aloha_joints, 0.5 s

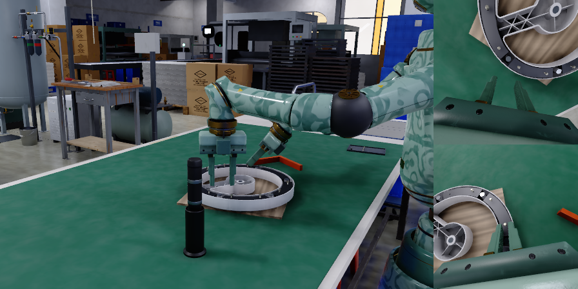R joints 56 -1 -59 81 35 -102 89, 603 32 58, 64 1 -77, 2 -100 1, 12. L joints 79 39 -62 64 108 -117 -9, 612 341 97, -1 1 -100, -93 -36 1, 38. Torso joints 259. Base. Camera 362 1194 417, 29 -92 -25, -95 -30 1
[1.385, 0.674, -1.089, 1.125, 1.887, -2.041, -0.155, 0.34, 0.972, -0.021, -1.027, 1.410, 0.612, -1.772, 1.551, 0.11, 0.259, 0.000, 0.000, 0.000]

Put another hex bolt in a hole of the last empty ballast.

[1.385, 0.674, -1.089, 1.126, 1.888, -2.041, -0.153, 0.34, 0.888, 0.043, -0.894, 1.633, 0.711, -1.942, 1.614, 0.11, 0.259, 0.000, 0.000, 0.000]
